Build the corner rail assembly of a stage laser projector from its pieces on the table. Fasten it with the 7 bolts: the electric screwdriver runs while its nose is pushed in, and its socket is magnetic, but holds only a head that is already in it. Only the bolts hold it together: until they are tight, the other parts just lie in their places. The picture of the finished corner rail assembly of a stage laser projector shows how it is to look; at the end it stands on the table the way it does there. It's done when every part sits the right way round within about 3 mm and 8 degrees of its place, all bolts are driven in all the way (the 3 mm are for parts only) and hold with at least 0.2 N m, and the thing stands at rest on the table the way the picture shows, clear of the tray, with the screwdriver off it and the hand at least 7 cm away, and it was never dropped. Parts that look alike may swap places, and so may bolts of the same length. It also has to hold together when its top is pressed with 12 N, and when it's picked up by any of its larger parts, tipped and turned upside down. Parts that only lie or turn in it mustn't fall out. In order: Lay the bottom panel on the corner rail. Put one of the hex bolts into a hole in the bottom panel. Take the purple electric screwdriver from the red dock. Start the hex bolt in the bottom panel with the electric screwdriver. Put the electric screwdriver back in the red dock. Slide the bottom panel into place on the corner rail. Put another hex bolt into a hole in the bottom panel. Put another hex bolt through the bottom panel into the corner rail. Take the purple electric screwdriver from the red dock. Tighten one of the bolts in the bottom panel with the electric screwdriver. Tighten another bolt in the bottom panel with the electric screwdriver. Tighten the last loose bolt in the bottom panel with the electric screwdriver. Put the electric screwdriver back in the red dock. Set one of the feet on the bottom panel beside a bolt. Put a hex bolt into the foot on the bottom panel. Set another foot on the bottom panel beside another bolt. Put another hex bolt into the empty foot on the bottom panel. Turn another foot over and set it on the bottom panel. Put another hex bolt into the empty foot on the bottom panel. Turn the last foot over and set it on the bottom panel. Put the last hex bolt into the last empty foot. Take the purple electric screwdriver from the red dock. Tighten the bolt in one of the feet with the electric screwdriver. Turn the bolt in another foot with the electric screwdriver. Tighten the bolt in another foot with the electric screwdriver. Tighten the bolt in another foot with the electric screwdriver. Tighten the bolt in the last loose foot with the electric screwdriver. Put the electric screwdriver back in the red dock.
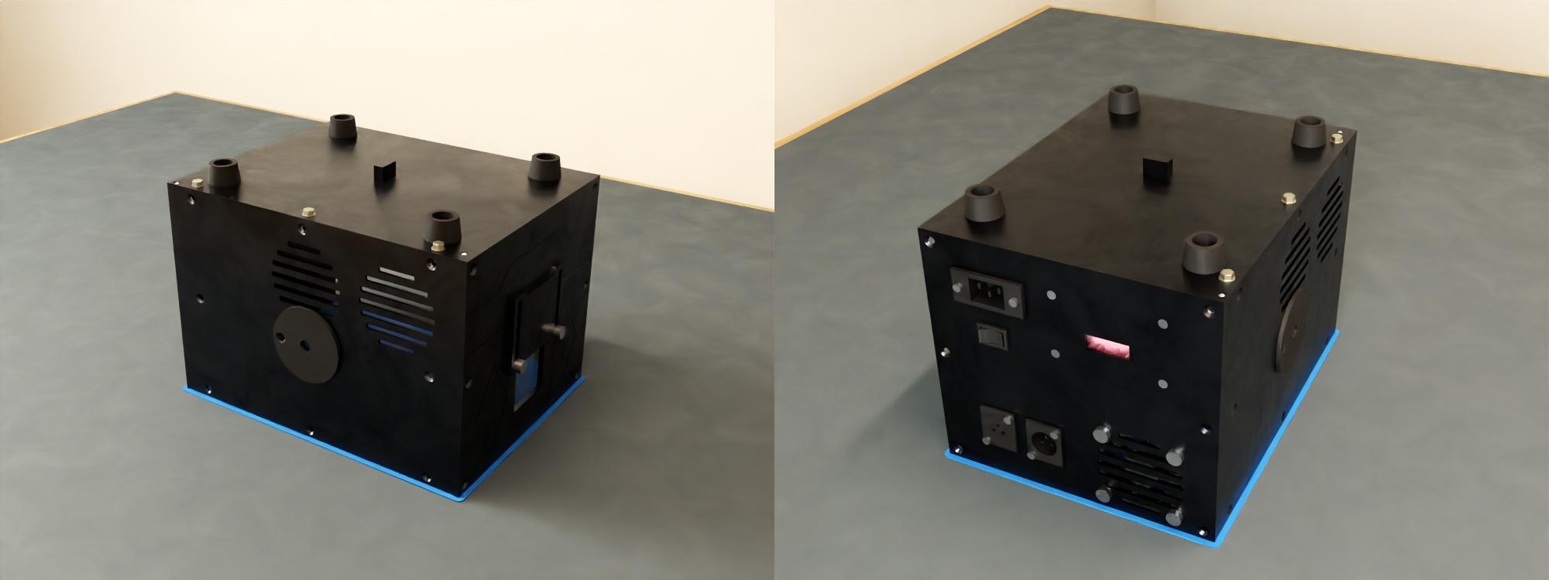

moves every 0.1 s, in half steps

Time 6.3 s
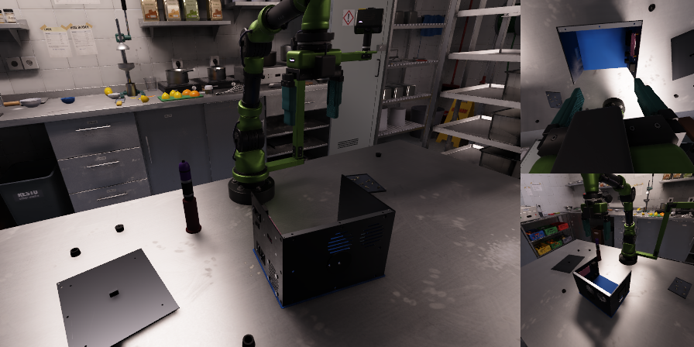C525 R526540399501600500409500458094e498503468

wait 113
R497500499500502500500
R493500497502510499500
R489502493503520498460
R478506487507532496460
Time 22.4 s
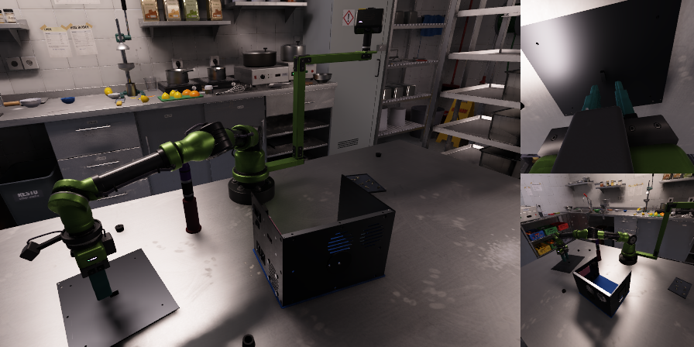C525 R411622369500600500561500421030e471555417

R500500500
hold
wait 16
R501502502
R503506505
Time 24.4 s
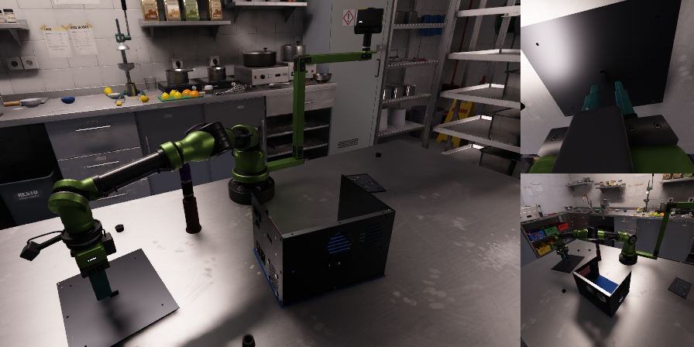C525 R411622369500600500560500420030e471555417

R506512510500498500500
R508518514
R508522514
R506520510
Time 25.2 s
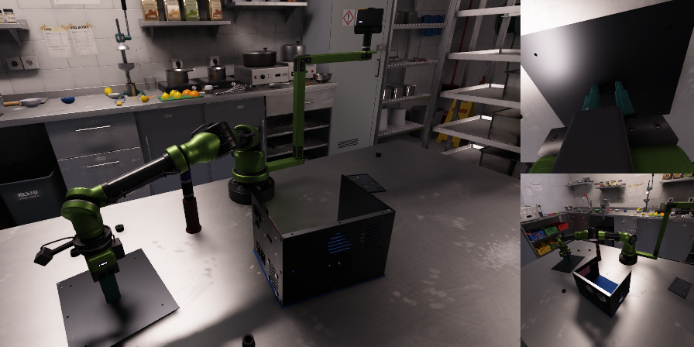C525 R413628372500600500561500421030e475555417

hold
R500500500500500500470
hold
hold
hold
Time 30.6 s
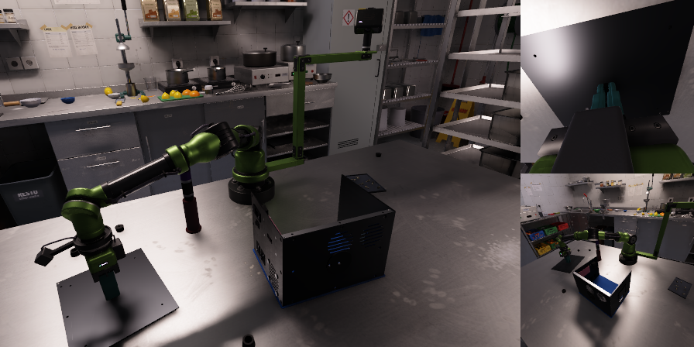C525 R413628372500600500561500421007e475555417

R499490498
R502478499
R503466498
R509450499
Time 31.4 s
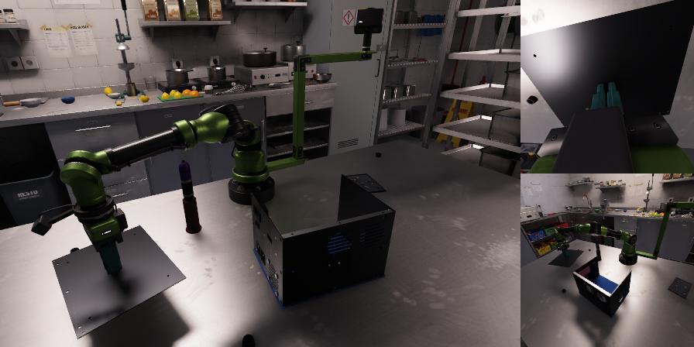C525 R419610372500600500565500424007e480546419

R561412496500482500500
R571416497500478500500
R579424499499476498500
R587432501499474498500
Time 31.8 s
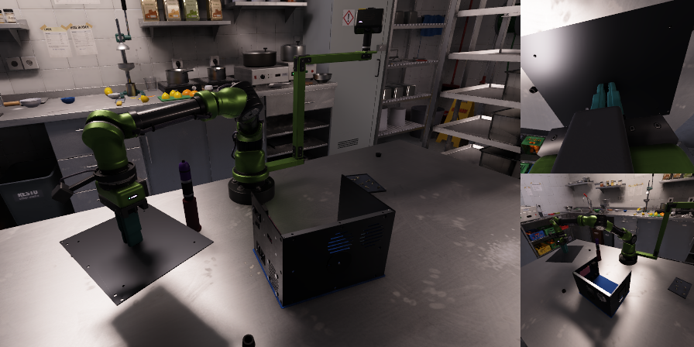C525 R435591372500600500577500436007e490535425

R591438503502474499500
R595446506502472499500
R597452509500472500500
R599458513500470500500
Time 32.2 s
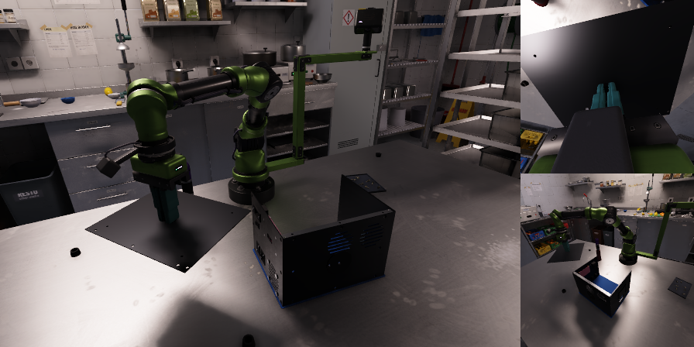C525 R455580374500600500588500453007e502525434

R599464517502470499500
R600470519502470499500
R601474520500468500500
R601478523500468500500
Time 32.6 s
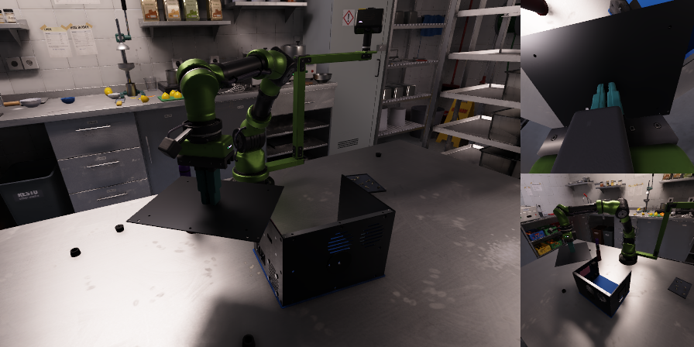C525 R476574378500600500597500475007e512518446

R599482529500468500500
R599488531502468499500
R598494534502466499500
R595502536502466499500
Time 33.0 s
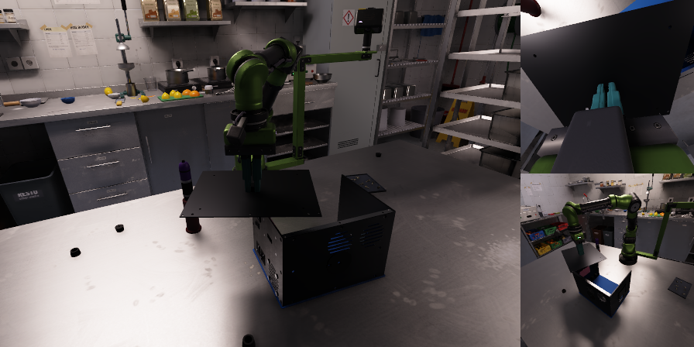C525 R494572385500600500600500495007e518512459

R590508537500468500500
R586516537500468500500
R576524536499470498500
R564528532501474497500
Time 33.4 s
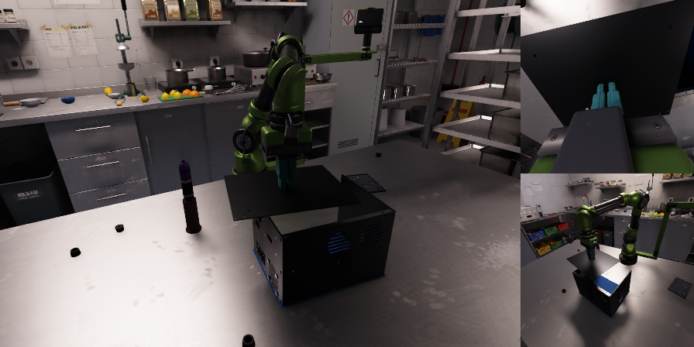C525 R514576394500600499598500521007e519509470

R551528525502478499500
R535524519500484500500
R521518511500490500500
R510512505
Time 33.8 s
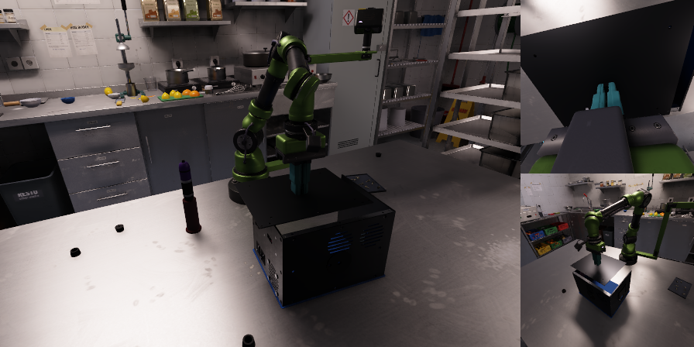C525 R520581397500600500595500531007e520508473

R504506502
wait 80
R502498499
hold
R508500498
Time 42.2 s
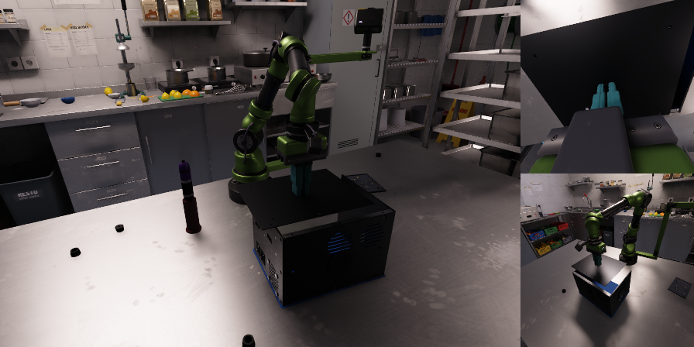C525 R521582397500600500595500531007e521508473

R517500497
R525500494
R529500494
R531502493500502500500
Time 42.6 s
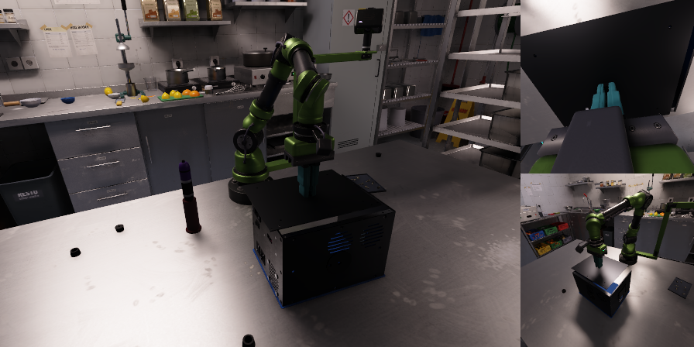C525 R525582396500600500595500531007e523510473

R531502493
R528504492
R519506493
R511508495
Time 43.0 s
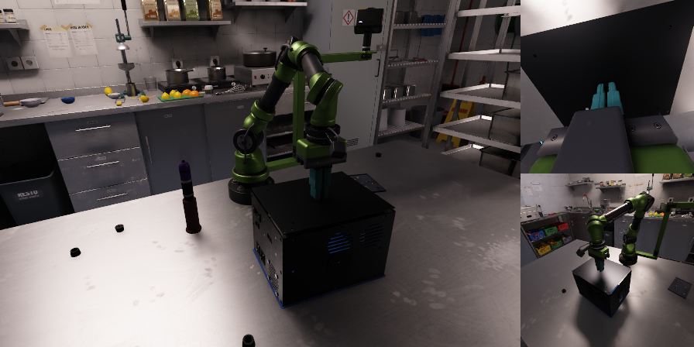C525 R531583395500600500595500531007e527512471

R504510500
R503508501
R500506500
R500504500
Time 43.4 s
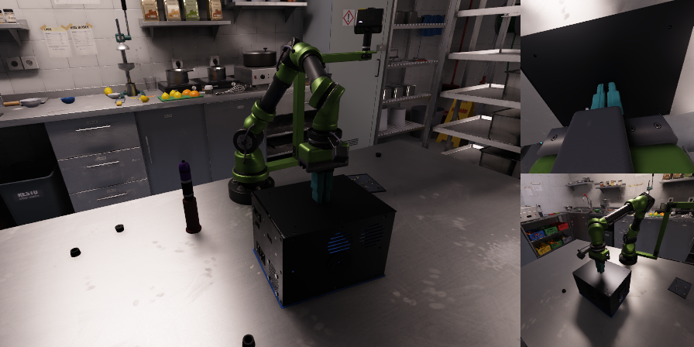C525 R532585395500600500595500531007e527512471

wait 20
R499502503500502500500
R498502504500504500500
hold
hold
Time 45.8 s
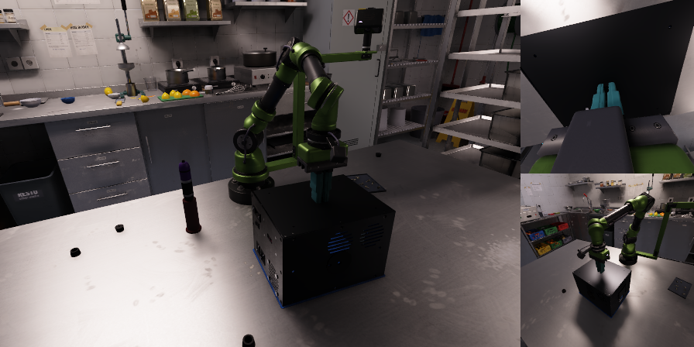C525 R532586395500600500596500529007e527512471

R501500502500502500500
R500500500500504500500
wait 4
R498500501500500500500
hold
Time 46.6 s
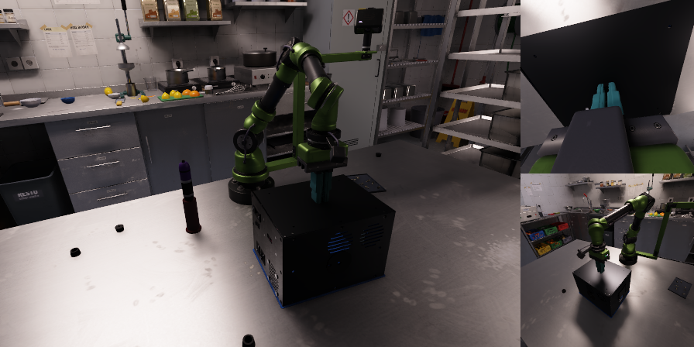C525 R532586395500600500596500529007e527512471

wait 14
R500500500
R499500498500498500500
hold
R499500498500500500500
R499500498500502500500
hold
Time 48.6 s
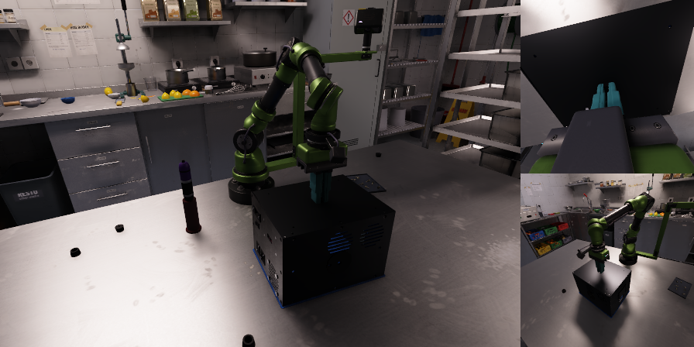C525 R531586395501600500596499529007e527512471

hold
hold
hold
R500500500500500500500
hold
hold
hold
hold
hold
hold
hold
hold
hold
hold
hold
hold
R502500499500502500500
hold
hold
R500500500500502500500
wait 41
R500500500500500500500
R500500500500500500514
R500500500500500500513
hold
hold
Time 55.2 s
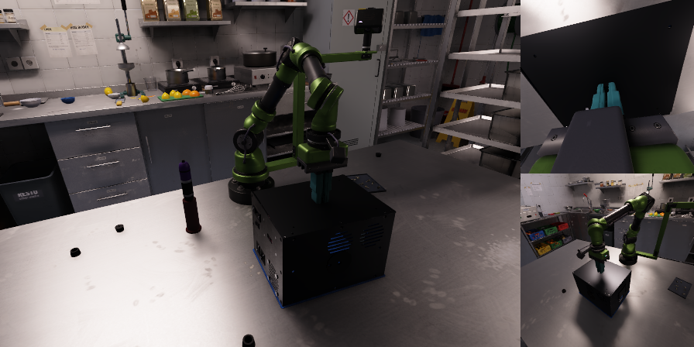C525 R532586395501600500596499529007e527512471

hold
hold
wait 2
R500498500
R501492502
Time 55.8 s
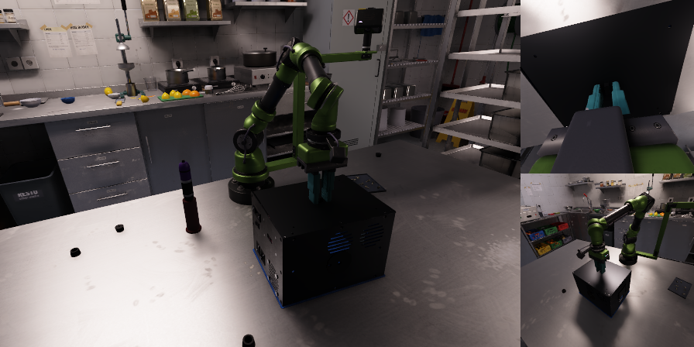C525 R532586395501600500596499528020e527512471

R504484502501496502500
R510478505501488502500
R519476512504478502539
R530476519505464504500
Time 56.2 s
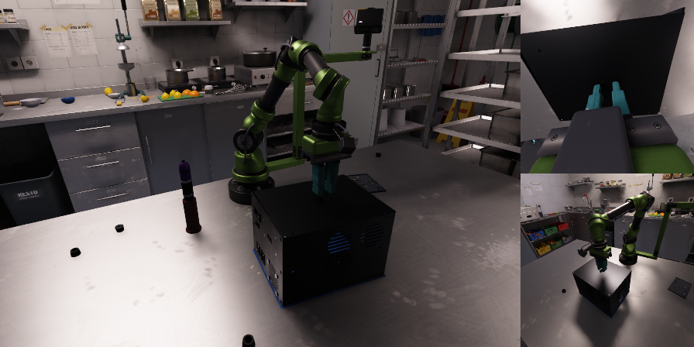C525 R534581396499600501593500536020e526511472

R540480527506454506500
R546484533508446505500
R548490536509442506500
R552496539509440506500
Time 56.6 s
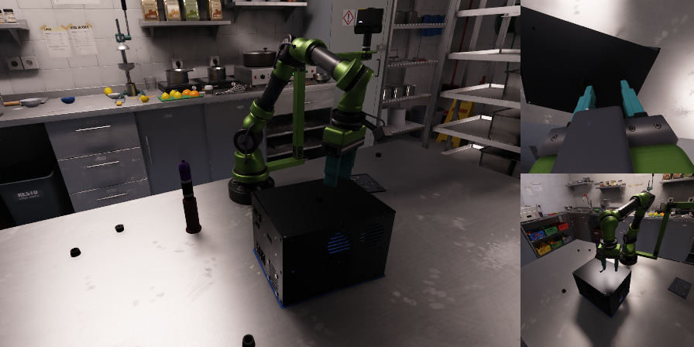C525 R544578404493600505569501573056e525510474

R553500541509438504500
R548502541509438504500
R547502542509440504500
R549504545510440501500
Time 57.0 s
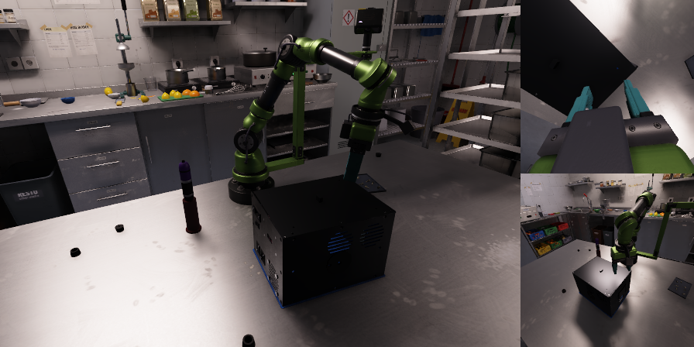C525 R555578413487599507530497595059e526510477

R549504545510440501500e496496505
R550506547508440502500
R545506547507440500500e492496502
R545506550509438499500
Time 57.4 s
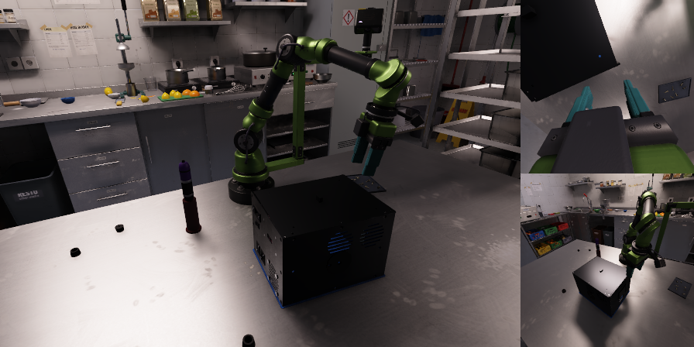C525 R564579424483598506485491598059e525509478

R543504548509438499500
R546508552509440499500e499500503
R542510554509440499500
R539510553509440499500
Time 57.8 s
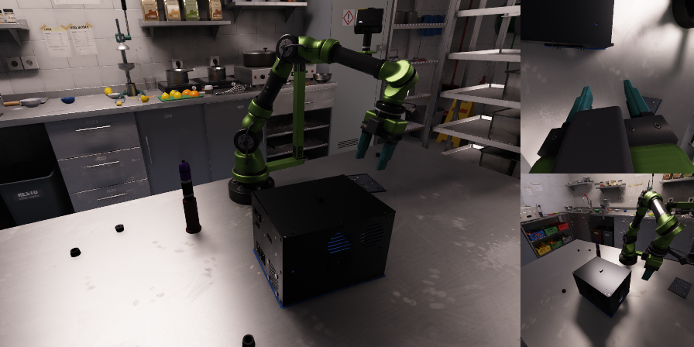C525 R573581435481598504443485581059e524509479

R540508555510440497500
R540510555510440497500e498500501
R540510558508440498500
R537510557507440496500
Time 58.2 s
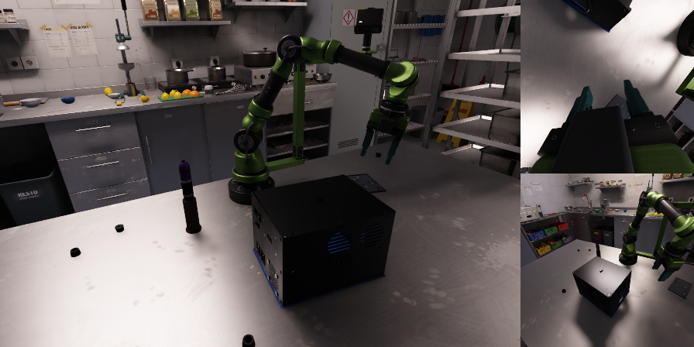C525 R582583447481598501414483547059e525509480

R536512560509438495500
R536514563510440497500e503502501
R534514564507440496500
R531514563506440494500
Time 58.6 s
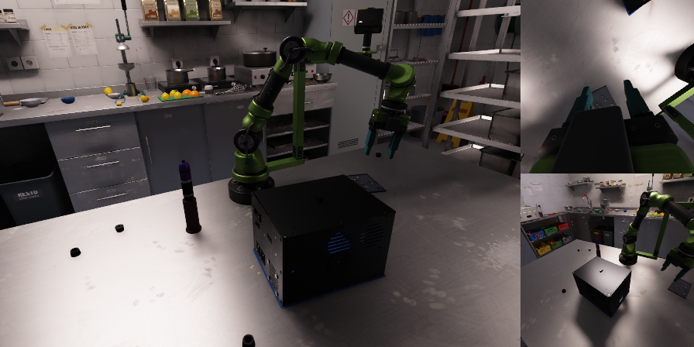C525 R589586460484599499401484504059e526509481

R532514565508440493500
R531516566509440495500
R529520567508440493500e507504496
R527522568506440494500
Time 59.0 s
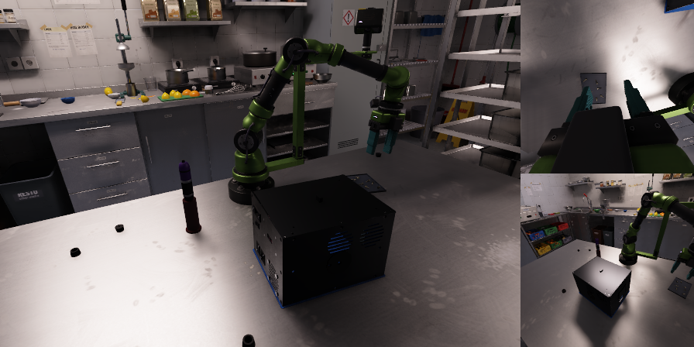C525 R594589473489599498407489465059e527510483

R524524567505440492500
R524528570506440491500
R522532566506442491500
R520538563505448492500e515510493
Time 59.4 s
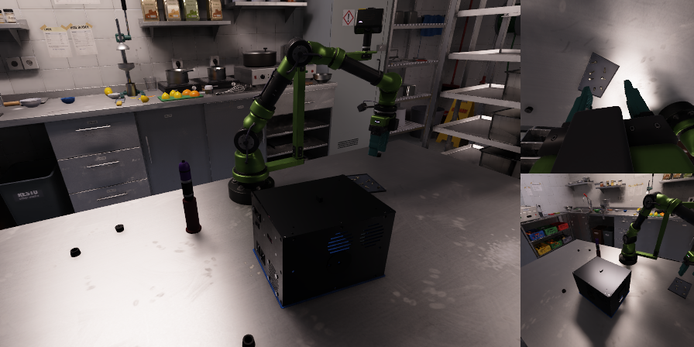C525 R599595487495600498431495428059e530511484

R515540556504454491500
R513538544503464493500
R509536534502472496500
R506526522502482496500
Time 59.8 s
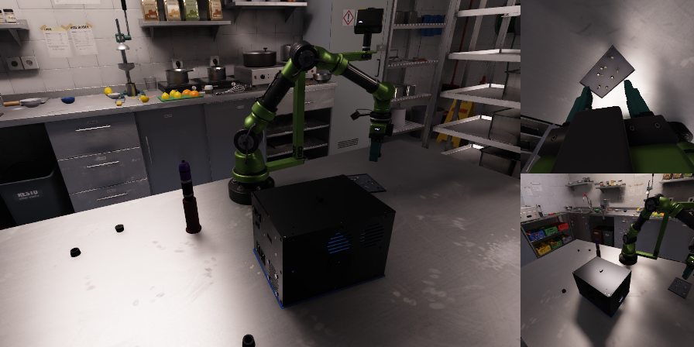C525 R602603498499600500454499411059e533514483

R503516512501492497500
R500508504
R500504500500498500500
hold
